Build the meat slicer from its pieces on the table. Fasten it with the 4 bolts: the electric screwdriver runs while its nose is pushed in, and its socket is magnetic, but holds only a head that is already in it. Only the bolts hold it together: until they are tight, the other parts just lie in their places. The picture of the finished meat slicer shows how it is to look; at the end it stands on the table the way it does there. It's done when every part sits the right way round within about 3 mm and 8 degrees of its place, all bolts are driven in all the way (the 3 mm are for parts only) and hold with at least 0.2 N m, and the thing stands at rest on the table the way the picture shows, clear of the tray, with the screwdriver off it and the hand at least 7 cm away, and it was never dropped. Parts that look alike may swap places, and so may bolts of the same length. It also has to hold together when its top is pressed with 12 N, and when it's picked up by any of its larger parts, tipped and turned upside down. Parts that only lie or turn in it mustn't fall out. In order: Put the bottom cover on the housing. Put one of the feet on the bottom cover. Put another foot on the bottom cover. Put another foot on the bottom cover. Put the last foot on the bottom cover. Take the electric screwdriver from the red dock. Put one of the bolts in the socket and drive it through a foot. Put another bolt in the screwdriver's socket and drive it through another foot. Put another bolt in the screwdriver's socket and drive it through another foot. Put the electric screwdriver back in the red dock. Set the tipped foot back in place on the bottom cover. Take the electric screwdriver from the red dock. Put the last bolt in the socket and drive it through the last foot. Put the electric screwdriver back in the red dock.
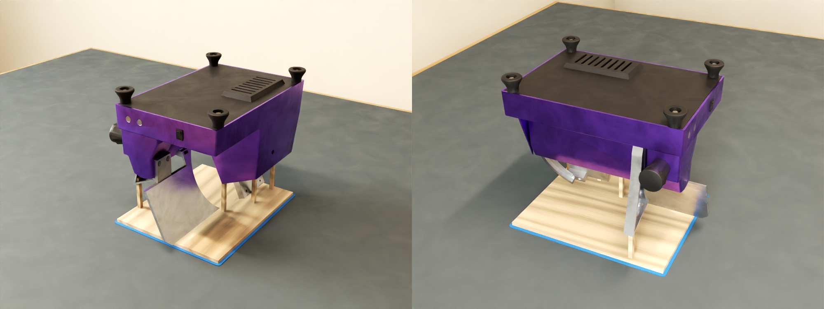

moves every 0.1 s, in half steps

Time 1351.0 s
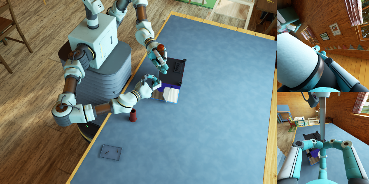C552 R526731449569512572558550436000t500492633i506504633m494504632e416724394 L532689432539502408592499539017t500480640i512488655m490494653e495654547

R494494503 Lt504485488
R492494505 Lt504485488m497508500
R491494509 Lt504485488m496507500
R493494511 Lt504485488i501507500
R497494510 L496498504502506500500t504485488
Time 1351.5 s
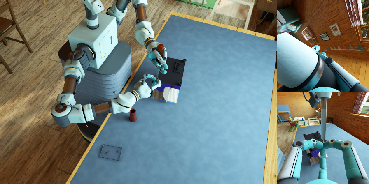C552 R525731450569512571558550436000t500492633i506504633m493504632e416724394 L532689432539503408592499539023t500480640i513487656m483491656e495653548

R501494510 L492498503500510498500t504485488i501508500m499508499e541514512
R507496505 L490498503500516498500t504485488
R508496501 L490498501500518500500t504485488
R506496495 L490498501500518500500t504485488i497510498m501509499
R501496494 L488496501500518500500t504485488i495511498
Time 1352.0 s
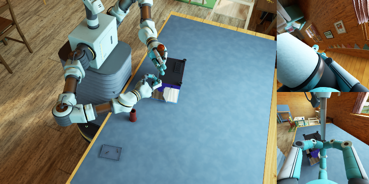C552 R526731450569512572558550436000t500492633i506504633m493504632e417724394 L531689431530503405595498530025t500480640i516486656m482490656e503656551

R495496494t500504497i495496496m506496496 L486498503500520500500t504485488i497510498m503510498
R492494499i494496495m507496495 L486496503500520500500t504485488i500509499
R494498503t500505496 L484498503500528502500t504485488m504511497
R497500506 L478498504500538502500t504485488i499509499
R499502506 L476496506500546500500t504485488i499509498
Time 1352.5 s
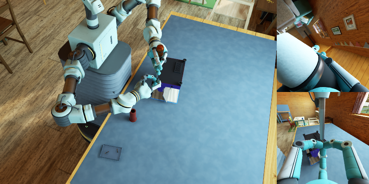C552 R526731449569512571558550436000t500492633i506504633m493504632e416725394 L526689430510503401599499510020t500480640i514487656m486493655e516663556

R501502506t500504497i495497496m505497497 L475496508500550500500t504485488
R501498506 L475494510500552500500t504485488m500508499
R498494504 L475492510500550500500t504485488i499509499
R498492504i494496495m506497496 L485492511498538498500t504485488i498509499
R500490504t500505497m507496496 Lt504485488i499508499m499508499
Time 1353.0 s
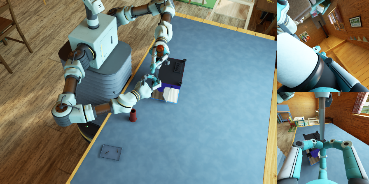C552 R526732450569512571558550436000t500493633i506504633m493504632e416725394 L520689431478503403597499478018t500480640i511489655m485492655e539689559

R500492502t500505496i493495494m507496495 Lt504485488i501507500
R498492500t500503498i495496497m505497497 Lt504485488i502506500
R494494501i495496496 Lt504485488i502507500
R490494505 Lt504485488
R493496509t500504497 Lt504485488i500508499
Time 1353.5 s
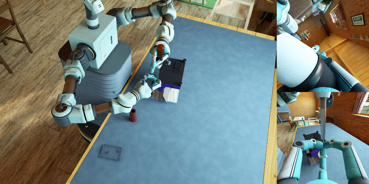C552 R526731450569512572558550436000t500492633i506504633m493504633e416724394 L520689431476502403597499476021t500480640i514487656m485492655e541694559

R495494512 Lt504485488i500508499m499508499
R499494512 L494498505502506500500t504485488i499508499
R503494510 L491498507502512500500t504485488i500508499
R504496504 L489498507500516500500t504485488
R508496499 L489498509500520500500t504485488i499508499
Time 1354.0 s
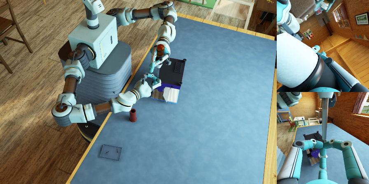C552 R526731451569512572558550436000t500492633i506504633m493504633e416724394 L519689432470503405595499470020t500480640i512488655m485492655e543698558

R506496495 L489498509498520500500t504485488i500508499
R501496494 L489498509498520500500t504485488
R495496494 L489498509500520502500t504485488
R492496497 L487498509500520502500t504485488
R492494503 L491498509500514502500t504485488
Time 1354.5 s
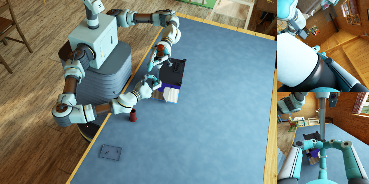C552 R526731449569512571558550436000t500492633i506504633m493504633e416725394 L517689433456503410590498456020t500480640i512488655m485492655e545709554

R497494508 Lt504485488
R499492510 Lt504485488i501507500
R499490510 L499498506500502500500t504485488
Lt504485488i501507500
R498492504 Lt504485488i500508499
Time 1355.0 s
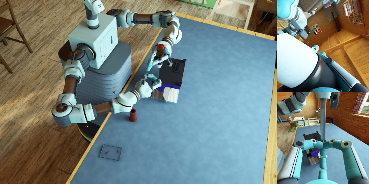C552 R526731450569512571558550436000t500493633i506504633m493504633e416724394 L517689434454503411589499454022t500480640i515486656m485492655e545710553

Lt504485488
Lt504485488i499510498
Lt504485488i499509499
Lt504485488
Lt504485488
Lt504485488i500509499
Lt504485488
Lt504485488
Ri496497496 Lt504485488m500507499
R498498502 Lt504485488
R498500500 Lt504485488
R496504500 Lt504485488
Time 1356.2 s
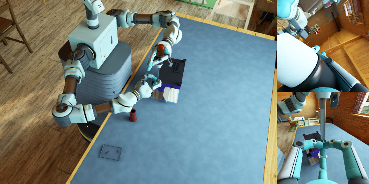C552 R526731450569512572558550436000t500493633i506504633m493504633e416725394 L517689433454503411589499454021t500480640i512487655m485492655e545710553

R496508500 Lt504485488
R496512502 Lt504485488
R498518502m505496497 Lt504485488i500509499
R498522502m505497497 Lt504485488
R498524502e504508500 Lt504485488
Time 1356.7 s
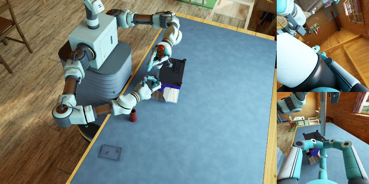C552 R526735449569512572558550436000t500493633i506504633m493504633e416726394 L517689433454502411589499454020t500480640i512488655m485492655e545711553

R498520502 Lt504485488i501509499
R498514502 Lt504485488
Lt504485488
Ri496497497 Lt504485488m499508500
Lt504485488
Lt504485488m500508499
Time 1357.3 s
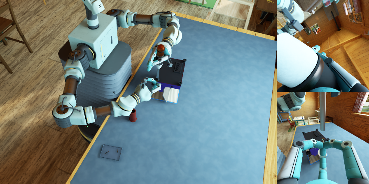C552 R526737449569512572558550436000t500493633i506504633m493504633e416727394 L517689433454502411589499454020t500480640i512489655m484491656e545711553

Lt504485488i501508499
Lt504485488m502509498
Lt504485488m501509499
Lt504485488i500508499m501509499
Lt504485488
Lt504485488m501509499
Lt504485488m502510498
Lt504485488i500507500m504510498
Lt504485488m505511498
Ri496498497 Lt504485488i501506500m505511498
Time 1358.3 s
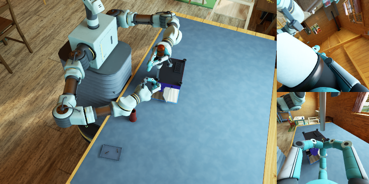C552 R526737449569512572558550436000t500493633i506504633m493504633e416727394 L517689433454502411589499454023t500480640i513488655m482490657e545711553

Lt504485488
Lt504485488i500507499m504512497
Lt504485488m504511497
Lt504485488i499508499m504512497
Lt504485488m503511497
Lt504485488i499508499m504512496
Lt504485488m502511497
Lt504485488i498508499m504512496
Lt504485488m502511496
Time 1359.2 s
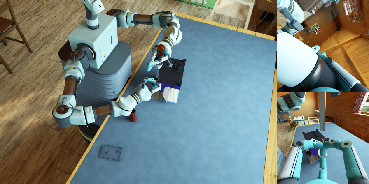C552 R526737449569512572558550436000t500493633i506504633m493504633e416727394 L517689433454502411589499454022t500480640i514487656m484491656e545711553

Lt504485488m503511496
Lt504485488i498509499m500510496
Lt504485488i498509499m499509496
Lt504485488i499508499m499508497
Lt504485488i499508499m496506499
Lt504485488i499509499m494504501
Lt504485488
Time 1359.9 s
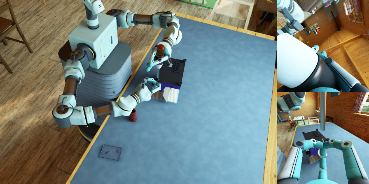C552 R526737449569512572558550436000t500493633i506504633m493504633e416727394 L517689433454502411589499454020t500480640i515485656m489495652e545711553

Lt504485488m495505501
Lt504485488m494504502
Lt504485488
Lt504485488i498510498m496505501
Lt504485488
Lt505485488i498511498
Lt505485488i498511498m499506500
Lt505485488m500506500
Ri495498497 Lt505485488m499506500
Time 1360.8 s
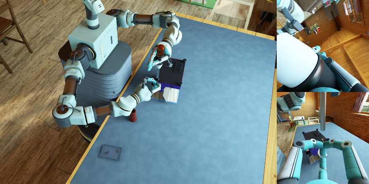C552 R526737449569512572558550436000t500493633i506504633m493504633e416727394 L517689433454502411589499454020t500480640i511489654m484491656e545711553

R499496506 Lt505485488i499509498m498506500
R499494506 Lt505485488m499507499
R499490508 Lt505485488m499508499
R501486510 Lt505485488i500508499
R501484510 Lt505485488m500509499
R499486510 Lt505485488i501508500m501509499
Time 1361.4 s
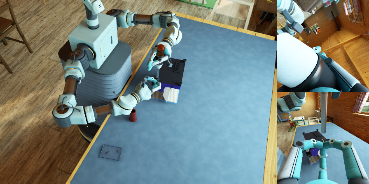C552 R526736450569512572558550436000t500493633i506504633m493504633e416726394 L517689433454502411589499454019t500480640i509490653m483490656e545711553

Lt505485488
Rt500504496 Lt505485488i501507500m502510498
Lt505485488i503506500
Lt505485488i503506500
Lt505485488m501510498
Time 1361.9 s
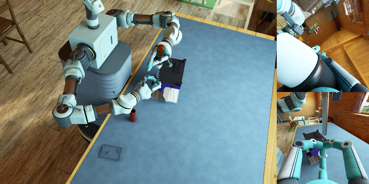C552 R526735451569512572558550436000t500492633i506504633m493504633e416726394 L517689433454502411589499454020t500480640i513488655m485492655e545711553

Lt505485488i502507500
Lt505485488
Lt505485488m499509499
Lt505485488m498509499
Lt505485488
Lt505485488i499509499
Lt505485488i498509499
Lt505485488
Lt505485488i497509498
Lt505485488m498508499
Lt505485488
Lt505485488
Lt505485488
Lt505485488
Lt505485488
Lt505485488i501507500
Lt505485488
Lt505485488m499509499
Lt505485488i500508499
Lt505485488i500508499
Lt505485488i500508499
Lt505485488i499509499m499509499
Lt505485488
Lt505485488
Lt505485488m500509499
Lt505485488
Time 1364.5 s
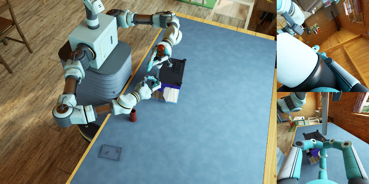C552 R526735451569512572558550436000t500492633i506504633m493504633e416726394 L517689433454502411589499454023t500480640i514487656m482491656e545711553

Lt505485488
Lt505485488m500509499
Lt505485488i499509498m500509499
Lt505485488
Lt505485488i499509498
Lt505485488i499509499m503511498
Lt505485488i498509498
Lt505485488i499508499m503511498
Lt505485488i500508499m502510498
Lt505485488
Lt505485488i501507500m502510498
Lt505485488m503511497
Lt505485488i502507500m503511497
Lt505485488i502507500
Lt505485488i502507500m501509498
Lt505485488m501509498
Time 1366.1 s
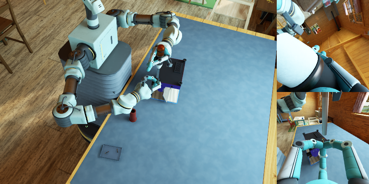C552 R526735451569512572558550436000t500492633i506504633m493504633e416726394 L517689433454502411589499454019t500480640i515486656m489494654e545711553

Lt505485488i501508499
Lt505485488
Lt505485488i500508499m499508499
Lt505485488i500508499
Lt505485488i500508499m498508499
Lt505485488m498508499
Lt505485488i500508499m497507500
Lt505485488
Lt505485488i500508499m497507500
Lt505485488m496507500
R500492502 Lt505485488
R502486500 Lt505485488i501507500
R502482500 Lt505485488
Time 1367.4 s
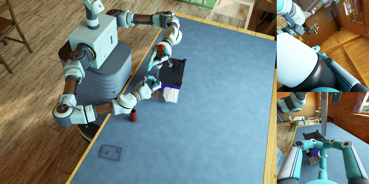C552 R526735451569512572558550436000t500492633i506504633m493504633e417726394 L517689433454502411589499454021t500480640i512488655m483491656e545711553

R502482500 Lt505485488i501508500m500509499
R500482502 Lt505485488
R498484504 Lt505485488m500509499
R499486506 Lt505485488i500508499m502510498
R497488508 Lt505485488i500508499m503511497
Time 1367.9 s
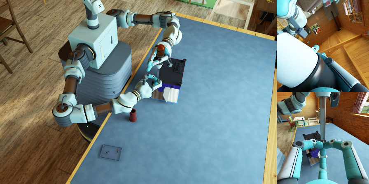C552 R527732450569512572558550436000t500492633i506504633m493504633e417725394 L517689433454502411589499454024t500480640i514487656m482491656e545711553

Lt505485488m503511497
R494494505 Lt505485488i498509499m501509498
R496494500 L498498504t505485488m501509498
R498496496i496496496 Lt505485488
R502496496t500504497 Lt505485488i500509499m501509499
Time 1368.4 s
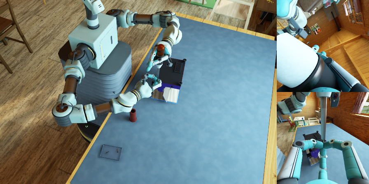C552 R526731450569512572558550436000t500492633i506504633m493504633e417724394 L517689433454503411589499454021t500480640i515486656m487493654e545711553

R506496497 Lt505485488m501509499
R506496501 L500498502500496500500t505485488m500508499
R507494505 L500498502500490500500t505485488i498510498m498508499
R501494510i495497496 L502496500500486500500t505485488
R497494512m505497496 L504496500500482500500t505485488i498510498
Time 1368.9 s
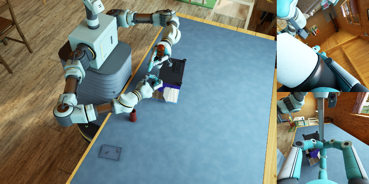C552 R528731450569512572558550436000t500492633i507504633m493504633e418724394 L517689433458503410590499457020t500480640i512488655m485492655e545709554

R491494511i494496495m506497496 L506496499500482500500t505485488m498508499
R491496509t500505496i493495494m507496495 L506496501500480500500t505485488i500509499
R490496505 L506496501500482500500t505485488
R494496499t500506496i492494493m508495494 L508496501498480500500t505485488m499508499
R498498496i491494493m509495494 L510494499500476498500t505485488i501508499
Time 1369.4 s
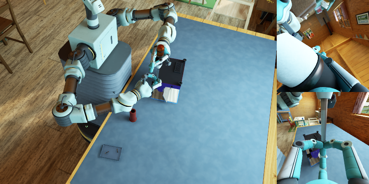C552 R526731451569512572558550436000t500493633i506504633m494503632e417725394 L520689432471502404596499471019t500480640i511489655m485492655e543700558

R502502498t500507495i491494492m509495493 L514494499500466498500t505485488
R502504500t500508494i490493491 L516494499502456498500t505485488
Ri489493491m510494492 L520494500502450500500t505485488i500508499
Rt500509493i488493490m511494491 L526494504500448500500t505485488
R498496502i488492489m512494491 L533494505500446500500t505485488
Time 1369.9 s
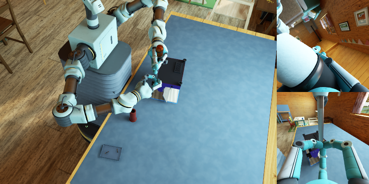C552 R527732450569512572558550436000t500493633i506504633m494503632e417725394 L524689430500502400600499500019t500480640i510489654m485492655e526671559

R498494504t500510493i487492489m512493490 L531494507502454498500t505485488i501508500
R499492508t500510492i486492488m513493489 L521494506502470498500t505485488
R497490508t500511492 Lt505485488i502507500m500508500
R495492508i486491487m514492489 L503496506t505485488i502507500
R494494503 Lt505485488
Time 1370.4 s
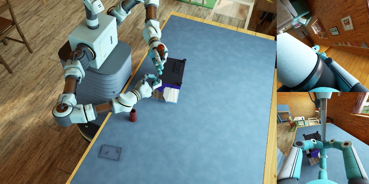C552 R526731451569512572558550436000t500493633i506505633m494503632e417725394 L528689431517502401599499517023t500480640i514487656m483491656e513661555

R498496498 Lt505485488m501508499
R502496496m514492488 Lt505485488i499509499m503509498
R506496497 Lt505485488
R506496501 L500498502502496500500t505485488i498510498
R505494506 L502496504502490500500t505485488i497510498e468486483
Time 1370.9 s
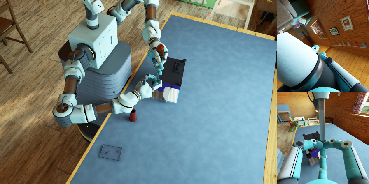C552 R527731450569512572558550436000t500493633i506504633m494503632e417725394 L528689431518502402598498518021t500480640i514487656m484492656e512660555

R501494510 L505496506502484500500t505485488i499509499
R495494510e502494500 L507494507500480500500t505485488i500509499m501509499
R491496511 L507496507500480502500t505485488e460484477
R491496507 L511496507500480502500t505485488i499509499m501509499
R492498503 L511498507502480502500t505485488m505511497e466492481
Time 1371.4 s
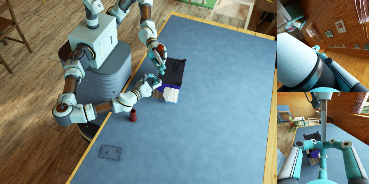C552 R526731451569512571558550436000t500493633i506505633m494503632e417724394 L530689431530502405595499530024t500480640i513488656m481490657e504656551

R496496498 L511496507502478500500t505485488
Ri485491487 L509496507502482500500t505485488m508513496
R500494502 Lt505485488m503510497
R502494504 Lt505485488m508513495e499504492
Lt505485488m502509497
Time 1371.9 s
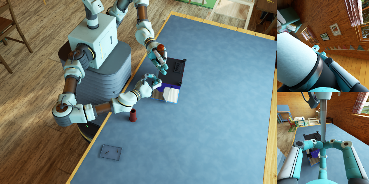C552 R526731450569512572558550436000t500493633i506505633m494503632e417724394 L532689432539503408592499539021t500480640i514487656m486492656e497654549

R502494504 Lt505485488m501509497
Lt505485488m500509497
Lt505485488m500509497
Lt505485488i498509498m504511496
Lt505485488m500508497
